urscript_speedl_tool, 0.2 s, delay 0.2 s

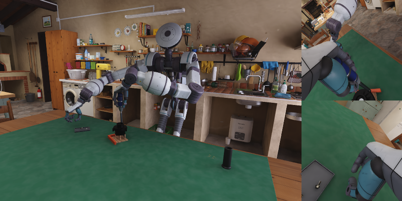R -620 483 1358, 0 100 0, -86 0 -52, 4, tips 24 40 133, 27 76 135, 8 54 93. L -205 295 1206, -2 100 3, 80 4 -60, 27, tips 21 -34 153, 33 -80 154, 9 -81 154. Base. Camera 531, 1 21 98, 100 -2 0

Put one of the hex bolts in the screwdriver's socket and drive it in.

speedl(in_tool([0.000, 0.000, 0.000, 0.00, 0.00, 0.00]), a=5) # right
rq_move(247) # right
set_thumb([0.000, 0.000, 0.000]) # right
set_index([0.000, 0.000, 0.000]) # right
set_middle([0.000, 0.000, 0.000]) # right
speedl(in_tool([-0.004, -0.003, 0.001, 0.00, 0.00, 0.00]), a=5) # left
rq_move(230) # left
set_thumb([0.000, 0.000, 0.000]) # left
set_index([0.000, 0.000, 0.000]) # left
set_middle([0.000, 0.000, 0.000]) # left
set_base([0.000, 0.000, 0.00])
